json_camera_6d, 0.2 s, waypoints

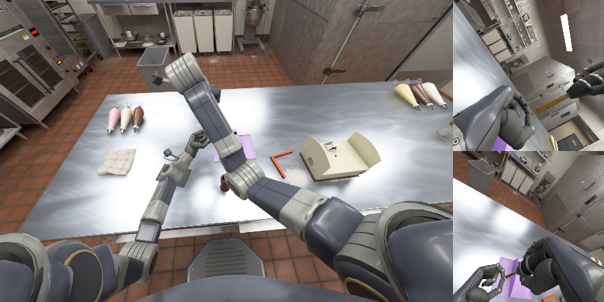R -76 -152 568, 1 54 84, 22 -82 52, 27, tips 14 27 124, 23 68 125, 6 69 125, -10 43 56, -22 42 51. L -69 -73 684, 94 -35 -2, 28 77 -57, 0, tips 18 -38 106, 19 -51 108, 7 -45 65, -10 -42 57, -21 -41 52. Base. Camera 675, 0 -59 -80
{"right": {"position": [-0.076, -0.152, 0.568], "rotation": [-0.976, -0.178, 0.125, 0.217, -0.823, 0.525], "gripper": 0.027, "thumb": [0.014, 0.027, 0.124], "index": [0.023, 0.068, 0.125], "middle": [0.006, 0.069, 0.125], "ring": [-0.010, 0.043, 0.056], "little": [-0.022, 0.042, 0.051]}, "left": {"position": [-0.069, -0.073, 0.684], "rotation": [-0.218, -0.532, -0.818, 0.276, 0.771, -0.575], "gripper": 0.000, "thumb": [0.018, -0.038, 0.106], "index": [0.019, -0.051, 0.108], "middle": [0.007, -0.045, 0.065], "ring": [-0.010, -0.042, 0.057], "little": [-0.021, -0.041, 0.052]}, "base": [0.000, 0.000, 0.000]}

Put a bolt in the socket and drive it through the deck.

{"right": {"position": [-0.077, -0.153, 0.567], "rotation": [-0.976, -0.178, 0.125, 0.217, -0.823, 0.524], "gripper": 0.012, "thumb": [0.019, 0.058, 0.112], "index": [0.022, 0.054, 0.120], "middle": [0.005, 0.055, 0.119], "ring": [-0.011, 0.043, 0.056], "little": [-0.021, 0.042, 0.051]}, "left": {"position": [-0.068, -0.074, 0.680], "rotation": [-0.218, -0.531, -0.819, 0.276, 0.771, -0.574], "gripper": 0.000, "thumb": [0.018, -0.042, 0.103], "index": [0.020, -0.048, 0.105], "middle": [0.007, -0.045, 0.065], "ring": [-0.010, -0.042, 0.057], "little": [-0.021, -0.041, 0.052]}, "base": [0.000, 0.000, 0.000]}
